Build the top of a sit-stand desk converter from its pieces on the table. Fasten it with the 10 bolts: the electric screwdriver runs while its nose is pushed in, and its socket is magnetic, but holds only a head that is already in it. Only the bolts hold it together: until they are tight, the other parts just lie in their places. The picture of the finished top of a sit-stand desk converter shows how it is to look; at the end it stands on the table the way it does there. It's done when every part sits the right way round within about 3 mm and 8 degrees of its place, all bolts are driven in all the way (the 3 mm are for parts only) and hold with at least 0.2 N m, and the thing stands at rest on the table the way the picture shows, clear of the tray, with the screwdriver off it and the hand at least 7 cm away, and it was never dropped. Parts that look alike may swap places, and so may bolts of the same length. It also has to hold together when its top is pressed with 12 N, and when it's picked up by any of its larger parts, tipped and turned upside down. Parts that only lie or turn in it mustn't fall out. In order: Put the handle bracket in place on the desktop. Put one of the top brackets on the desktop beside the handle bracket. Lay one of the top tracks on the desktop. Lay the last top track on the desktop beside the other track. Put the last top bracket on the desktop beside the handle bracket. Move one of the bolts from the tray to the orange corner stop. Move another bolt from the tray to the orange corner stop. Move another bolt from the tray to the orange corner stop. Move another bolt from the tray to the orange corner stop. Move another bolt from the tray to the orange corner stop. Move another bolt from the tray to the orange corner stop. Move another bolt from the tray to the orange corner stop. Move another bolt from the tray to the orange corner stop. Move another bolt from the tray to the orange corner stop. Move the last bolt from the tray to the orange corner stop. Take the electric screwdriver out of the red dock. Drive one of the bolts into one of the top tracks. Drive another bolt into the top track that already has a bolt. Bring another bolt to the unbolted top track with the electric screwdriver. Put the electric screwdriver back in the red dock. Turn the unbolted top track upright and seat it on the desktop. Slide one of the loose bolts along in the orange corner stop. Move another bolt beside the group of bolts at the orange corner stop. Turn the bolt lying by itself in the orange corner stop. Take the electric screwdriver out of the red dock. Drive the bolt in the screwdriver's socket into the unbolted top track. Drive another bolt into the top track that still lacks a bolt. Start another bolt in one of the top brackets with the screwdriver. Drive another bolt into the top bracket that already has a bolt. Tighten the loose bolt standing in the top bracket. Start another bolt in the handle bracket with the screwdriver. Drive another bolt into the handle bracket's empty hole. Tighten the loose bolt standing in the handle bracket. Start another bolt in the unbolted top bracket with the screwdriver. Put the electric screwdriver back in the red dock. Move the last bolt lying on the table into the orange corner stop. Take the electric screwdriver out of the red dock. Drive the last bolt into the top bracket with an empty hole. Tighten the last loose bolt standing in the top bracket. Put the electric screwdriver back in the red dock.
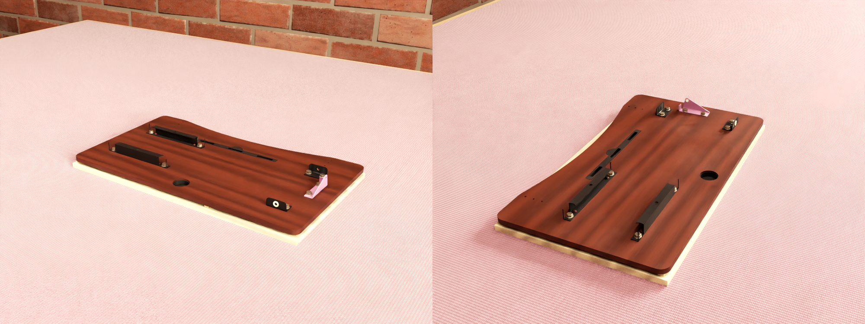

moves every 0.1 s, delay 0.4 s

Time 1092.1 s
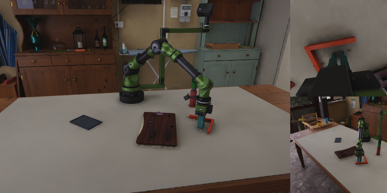C521 R570628466500600499453500412015e520533512

hold
hold
hold
hold
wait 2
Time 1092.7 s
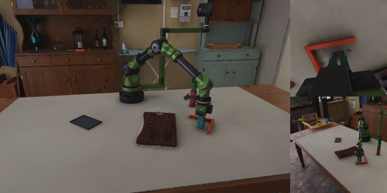C521 R570628466500600499453500412015e520533512

hold
hold
hold
hold
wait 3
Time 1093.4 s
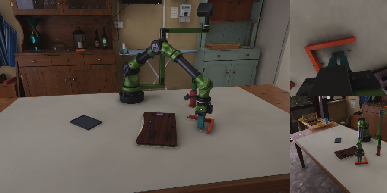C521 R570628466500600499453500412015e520533512

hold
hold
hold
hold
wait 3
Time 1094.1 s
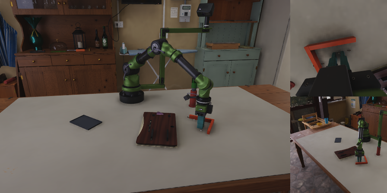C521 R570628466500600499453500412015e520533512

hold
hold
hold
hold
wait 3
